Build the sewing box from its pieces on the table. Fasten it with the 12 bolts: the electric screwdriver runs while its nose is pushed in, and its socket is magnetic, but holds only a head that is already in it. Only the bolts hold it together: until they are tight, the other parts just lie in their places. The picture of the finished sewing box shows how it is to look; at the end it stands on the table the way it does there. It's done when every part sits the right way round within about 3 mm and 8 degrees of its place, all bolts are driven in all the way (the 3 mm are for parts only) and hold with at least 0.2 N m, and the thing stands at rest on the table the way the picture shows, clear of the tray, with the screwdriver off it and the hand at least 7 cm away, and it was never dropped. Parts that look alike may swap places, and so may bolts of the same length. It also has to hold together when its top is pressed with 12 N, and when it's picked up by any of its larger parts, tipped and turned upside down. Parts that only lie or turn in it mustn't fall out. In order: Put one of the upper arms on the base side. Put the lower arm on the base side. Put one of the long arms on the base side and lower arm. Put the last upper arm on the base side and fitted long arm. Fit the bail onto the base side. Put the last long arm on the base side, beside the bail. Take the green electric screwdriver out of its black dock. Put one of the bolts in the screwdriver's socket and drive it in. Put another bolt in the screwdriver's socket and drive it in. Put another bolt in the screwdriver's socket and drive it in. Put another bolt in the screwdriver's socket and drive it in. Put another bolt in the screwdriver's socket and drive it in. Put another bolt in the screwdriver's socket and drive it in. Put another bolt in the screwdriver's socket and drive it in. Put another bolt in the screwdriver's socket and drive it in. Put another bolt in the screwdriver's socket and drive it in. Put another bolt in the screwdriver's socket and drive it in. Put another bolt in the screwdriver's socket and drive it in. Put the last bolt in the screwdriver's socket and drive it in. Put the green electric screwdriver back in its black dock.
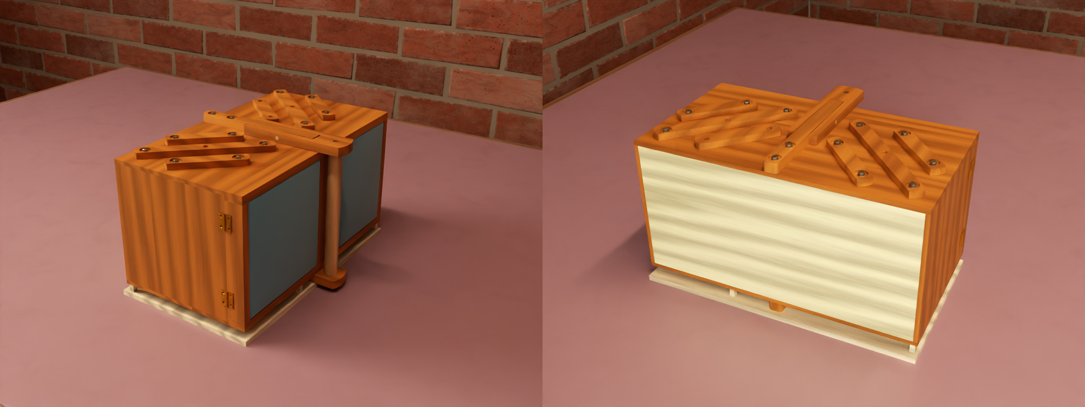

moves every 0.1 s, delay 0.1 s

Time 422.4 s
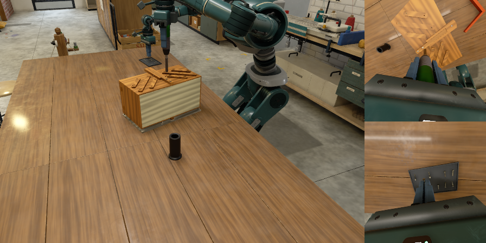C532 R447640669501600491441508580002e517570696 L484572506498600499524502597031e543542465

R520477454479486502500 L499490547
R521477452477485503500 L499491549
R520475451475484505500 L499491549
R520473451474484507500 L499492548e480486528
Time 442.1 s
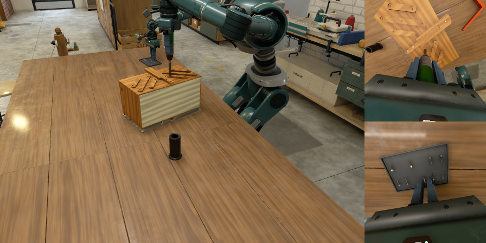C532 R451650686501600498443502582011e524575701 L487581513497600498524503597031e541545466

hold
hold
hold
L499507500
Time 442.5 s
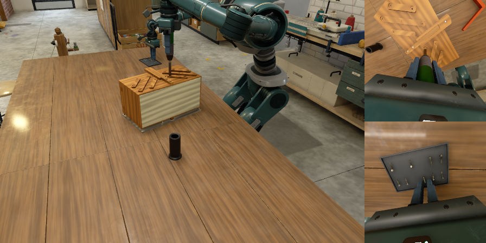C532 R451650686501600498443502582011e524575701 L487582513497600498524503597031e541545466

hold
hold
hold
hold
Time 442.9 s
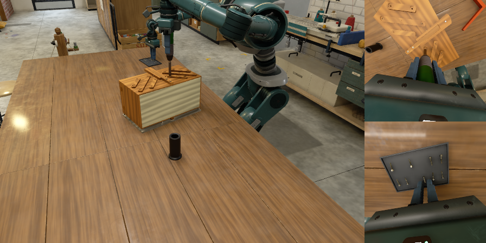C532 R451650686501600498443502582011e524575701 L487582513497600498524502597031e541546466

hold
hold
L500507500
R499502500
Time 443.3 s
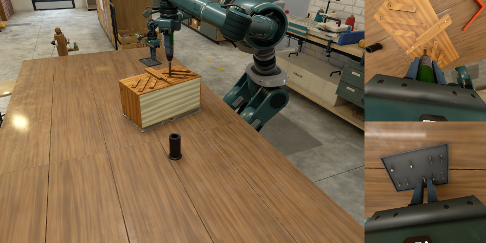C532 R451650686501600498443502582011e524575701 L487582513497600498524502597031e541546466

R499503499
R499504499
R499504500
R499505500
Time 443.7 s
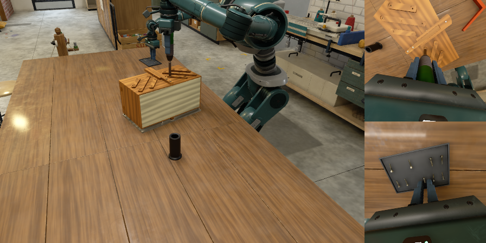C532 R451651686501600498443502582011e523576700 L487582513497600498524502597031e541546466

R499505500
R500505500
R500505500
hold
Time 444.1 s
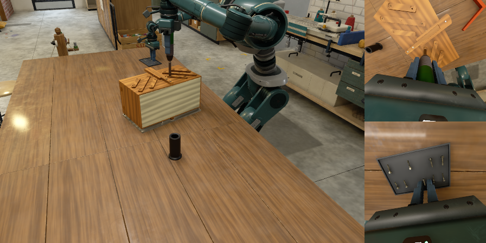C532 R451652686501600498443502582011e523576700 L487582513497600498524503597031e541546466

R500500500
hold
hold
hold
hold
